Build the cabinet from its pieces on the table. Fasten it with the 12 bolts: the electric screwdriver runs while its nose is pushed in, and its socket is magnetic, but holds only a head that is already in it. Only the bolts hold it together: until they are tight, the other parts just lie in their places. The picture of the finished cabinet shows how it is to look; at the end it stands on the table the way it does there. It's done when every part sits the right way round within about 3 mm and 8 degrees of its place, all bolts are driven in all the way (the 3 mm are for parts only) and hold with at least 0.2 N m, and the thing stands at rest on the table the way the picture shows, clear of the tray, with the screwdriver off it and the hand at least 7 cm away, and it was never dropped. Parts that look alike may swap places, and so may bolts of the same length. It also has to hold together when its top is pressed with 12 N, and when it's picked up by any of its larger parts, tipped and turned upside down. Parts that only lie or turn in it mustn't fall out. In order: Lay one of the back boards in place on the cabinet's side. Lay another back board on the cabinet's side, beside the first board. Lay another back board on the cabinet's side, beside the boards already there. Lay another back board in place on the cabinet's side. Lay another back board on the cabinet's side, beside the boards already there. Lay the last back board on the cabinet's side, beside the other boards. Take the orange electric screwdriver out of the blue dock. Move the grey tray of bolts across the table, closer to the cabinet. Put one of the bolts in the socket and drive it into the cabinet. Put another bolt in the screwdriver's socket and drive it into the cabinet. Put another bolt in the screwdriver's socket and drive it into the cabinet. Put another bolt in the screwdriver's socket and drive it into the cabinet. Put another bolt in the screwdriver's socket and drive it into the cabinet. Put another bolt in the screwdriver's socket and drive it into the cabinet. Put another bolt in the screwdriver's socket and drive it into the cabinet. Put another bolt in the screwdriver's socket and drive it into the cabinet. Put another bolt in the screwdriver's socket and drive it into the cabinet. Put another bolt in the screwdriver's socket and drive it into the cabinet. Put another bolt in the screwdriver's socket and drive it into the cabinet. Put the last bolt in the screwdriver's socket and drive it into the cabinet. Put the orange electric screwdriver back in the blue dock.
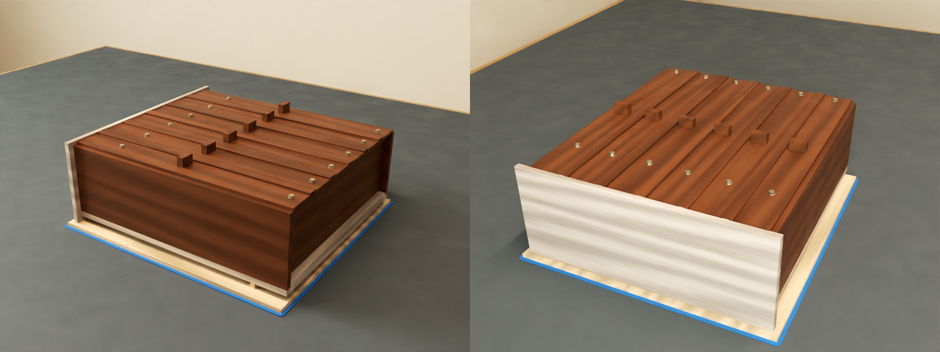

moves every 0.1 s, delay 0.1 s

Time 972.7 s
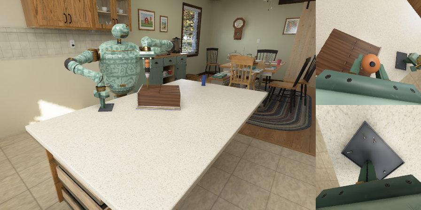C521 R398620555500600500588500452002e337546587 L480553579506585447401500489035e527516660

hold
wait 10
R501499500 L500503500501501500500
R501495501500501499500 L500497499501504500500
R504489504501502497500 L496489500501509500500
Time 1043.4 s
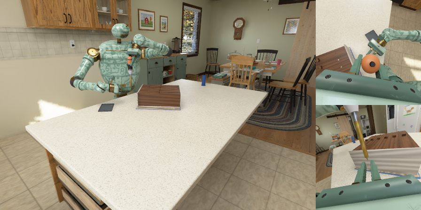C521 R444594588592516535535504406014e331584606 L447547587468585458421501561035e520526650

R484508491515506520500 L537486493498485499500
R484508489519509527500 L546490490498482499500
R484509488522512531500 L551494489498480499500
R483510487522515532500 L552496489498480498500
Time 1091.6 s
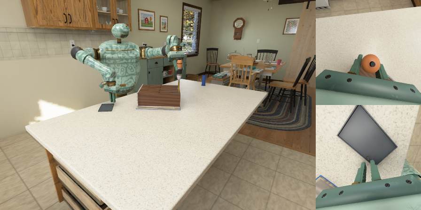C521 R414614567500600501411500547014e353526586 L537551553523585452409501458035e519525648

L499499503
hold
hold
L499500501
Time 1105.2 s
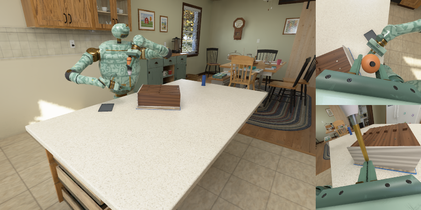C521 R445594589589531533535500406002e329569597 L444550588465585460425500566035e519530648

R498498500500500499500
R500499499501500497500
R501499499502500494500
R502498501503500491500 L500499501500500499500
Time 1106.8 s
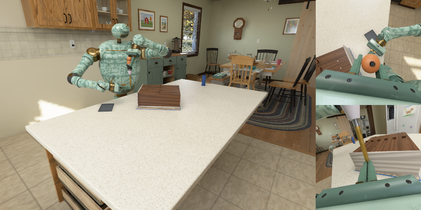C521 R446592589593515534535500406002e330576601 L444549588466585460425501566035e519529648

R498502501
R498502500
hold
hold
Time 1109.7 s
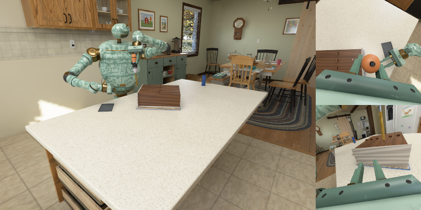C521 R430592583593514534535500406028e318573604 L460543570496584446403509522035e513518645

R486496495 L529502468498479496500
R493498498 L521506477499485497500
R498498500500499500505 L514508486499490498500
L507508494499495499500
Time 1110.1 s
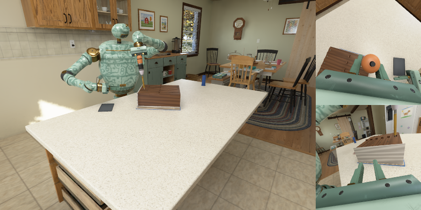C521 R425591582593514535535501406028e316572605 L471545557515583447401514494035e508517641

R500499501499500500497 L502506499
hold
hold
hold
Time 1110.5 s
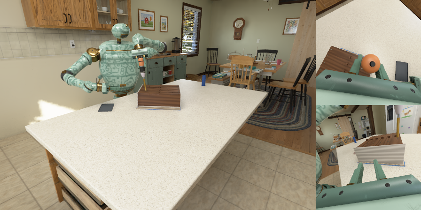C521 R425590582593514535535500406031e316572605 L472548556516583447401514492035e508519641

hold
hold
hold
hold
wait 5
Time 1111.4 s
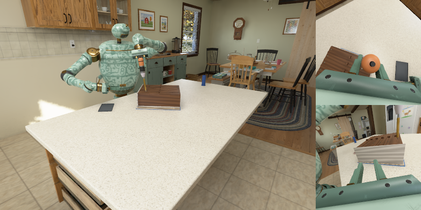C521 R425591582593514535535500406031e316572605 L472548556516583447401514492035e508519641

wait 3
L500499501
L501499502
L501500503500499499500
L501501503
L500502502500500500500
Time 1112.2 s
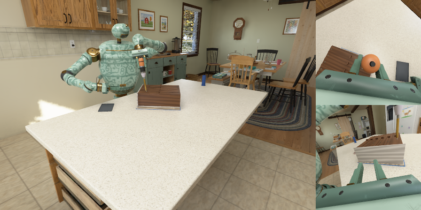C521 R425591582593514535535500406031e316572605 L473548557517583447402515491035e508519641

L500503501
L499503501
hold
L498501501
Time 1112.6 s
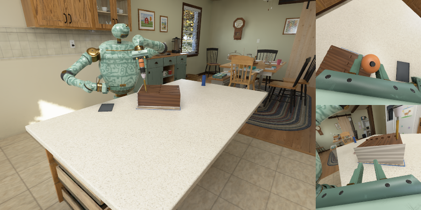C521 R425590582593514535535500406031e316572605 L473550557517583447401515491035e508520641

L498500501
hold
L501498502500500502500
L503498502500500503500
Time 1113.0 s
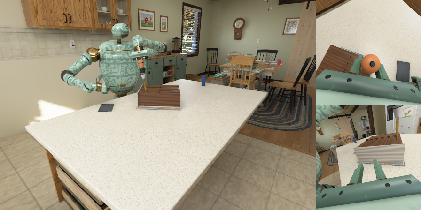C521 R425591582593514535535500406031e316572605 L473550557516583447401514491035e509520641

L505499501500500505500
L507500499500500506500
L509500500500500506500
L508499502500500506500
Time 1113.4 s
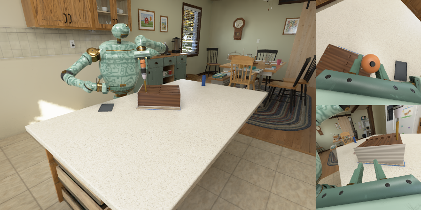C521 R425591582593514535535500406031e316572605 L476551557510584447401507491035e511522643

L508499501500500505500
L506500500500500504500
L504500500
L501500501500500501500
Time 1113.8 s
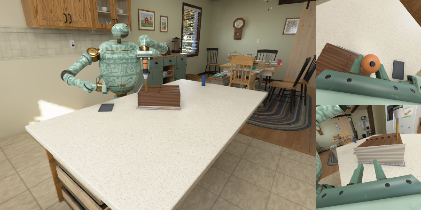C521 R425590582593514535535500406031e316572605 L478551557505585448400501491035e514523644

hold
hold
hold
hold
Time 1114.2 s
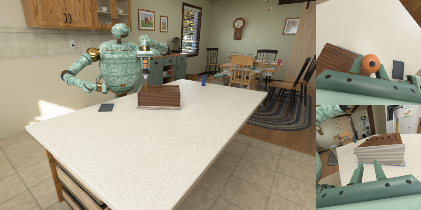C521 R425590582593514535535500406031e316572605 L479551557505585447400501491035e514523644

Le499506498
L500501500
L500502500
L500503500
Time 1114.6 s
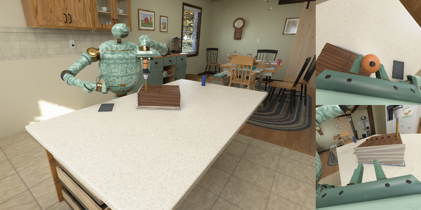C521 R425590582593514535535500406031e316572605 L479551557505585448400501491035e514525644

L500503500
L500503500
L500504500
hold
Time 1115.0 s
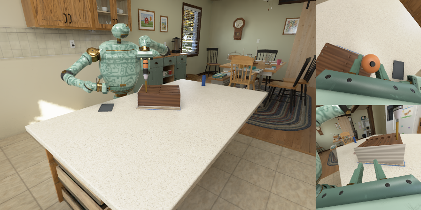C521 R425590582593514535535500406031e316572605 L478552557505585447400501491035e514525644

L500504500
hold
L500504500
L500504500
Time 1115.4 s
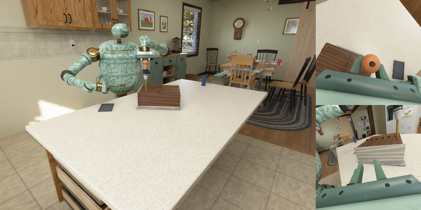C521 R425590582593514535535500406031e316572605 L479552557505585447400501491035e514526644

L500504500
L500504500
L500505500
hold
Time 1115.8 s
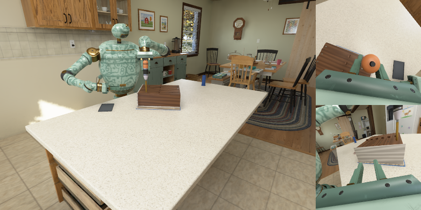C521 R425590582593514535535500406031e316572605 L479552557505585447400501491035e514526644

hold
hold
L500505500
hold
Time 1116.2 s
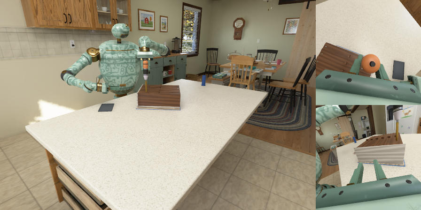C521 R425590582593514535535500406031e316572605 L479552557505585447400501491035e514526644

hold
L500505499
hold
L500505500
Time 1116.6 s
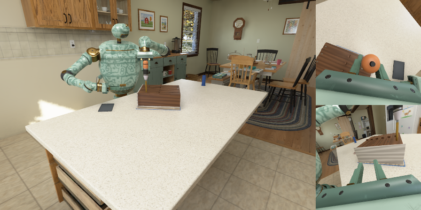C521 R425590582593514535535500406031e316572605 L479553557505585447400501491035e514526644

hold
L500505500
hold
hold
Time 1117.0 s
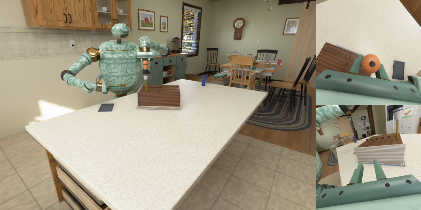C521 R425590582593514535535500406031e316572605 L479553557505585447400501491035e514526644

L500506500
hold
hold
L500505499
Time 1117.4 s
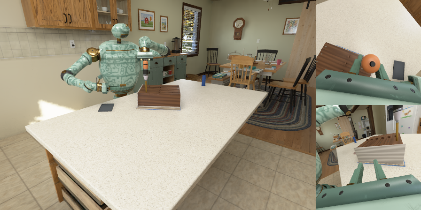C521 R425590582593514535535500406031e316572605 L479553557505585447400501491035e514526644

hold
hold
L500505500
hold
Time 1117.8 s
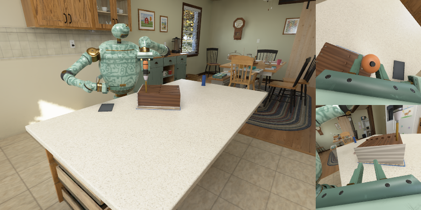C521 R425590582593514535535500406031e316572605 L479553557505585447400501491035e514526644

hold
hold
hold
hold
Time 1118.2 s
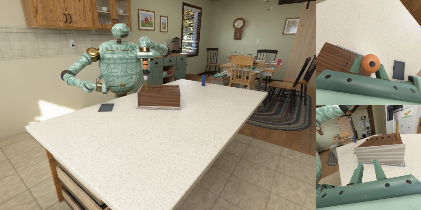C521 R425590582593514535535500406031e316572605 L479553557505585447400501491035e514526644

L500505500
hold
hold
hold
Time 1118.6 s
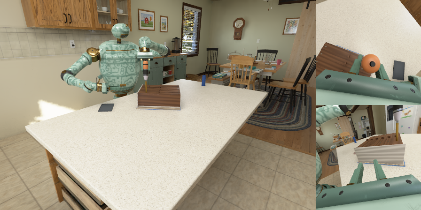C521 R425590582593514535535500406031e316572605 L479553557505585447400501491035e514526644

hold
hold
hold
Le498512497
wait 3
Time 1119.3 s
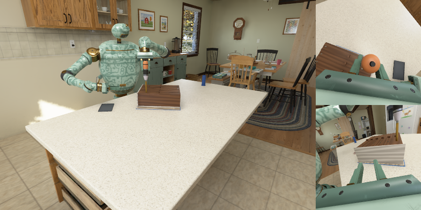C521 R425590582593514535535500406031e316571605 L479553557505585447400501491035e514529644

hold
hold
hold
hold
hold
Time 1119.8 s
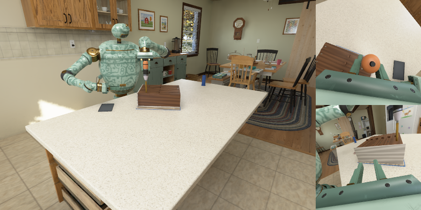C521 R425590582593514535535500406031e316572605 L479553557505585447400501491035e514529644

hold
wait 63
R498498499498500502500
R494495497495501505500 L500504499
R487488495488501510500 L501501500
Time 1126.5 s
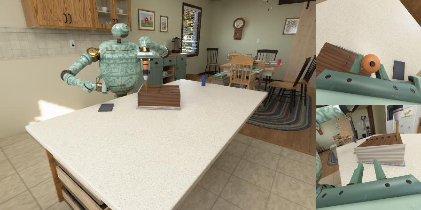C521 R424590581592517534535498406031e315569604 L479553557505585447400501491035e514529643

R480481492480501516500 L500497500
R473473489474501522500 L500491501
R468469487470500526500 L501486501
R465467485469499528500 L506479505500497500500
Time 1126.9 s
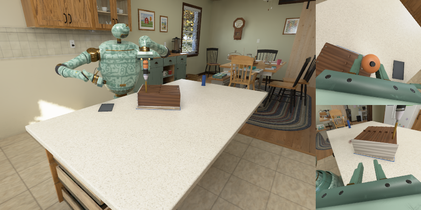C521 R415581577584549522536479409031e306550603 L479551556505585448400500491035e513527643

R463465484469498529500 L514478511500492499500
R463464483470497531500 L525484518500487499500
R462464483472496532500 L535492523500482500500
R463465485474495532500 L542497528500479500500
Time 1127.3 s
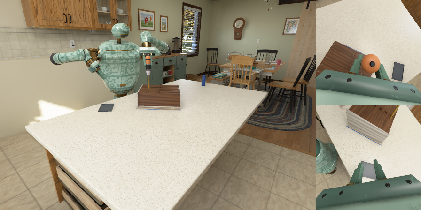C521 R399566570554584493553460425031e304532602 L487544562513585449403501477035e518521648

R464465487477495531500 L545497532500478500500
R472471490482496525500 L545496533500477500500
R480480493488497518500 L545498532500476500500
R489489496494498511500 L545500531500476500500
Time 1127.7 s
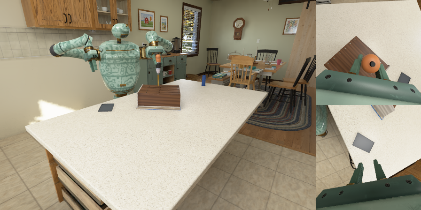C521 R385552565519593467572464441031e307519602 L506543575529585456416501446035e527518660

L546500532500477500500
R499499501 L547500533500477500500
L546500533500477500500
L545499533501476500500
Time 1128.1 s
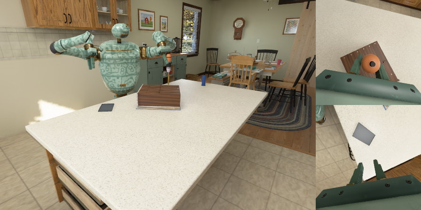C521 R383550564514593465575467443031e308518601 L527544588542585468439500421035e534516671

L545499534501476500500
L544498534500477500500
L544498535500477499500
L543498535500476499500
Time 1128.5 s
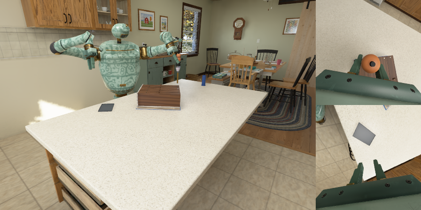C521 R383551564514593465575467443031e308518601 L546544602550585484470500405035e537515680

L542498535500476500500
L544498535500477500500
L545498534500477499500
L541498532500478499500
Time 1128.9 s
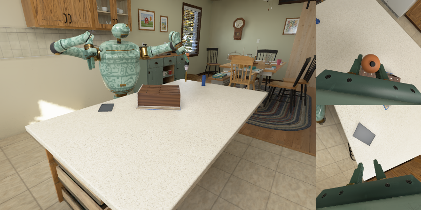C521 R383551564514593465575467443031e308518601 L565544617552585502504500400035e539515686

L536499529500479500500
L529499525500483500500
L520499517500489499500
L511499510501494499500
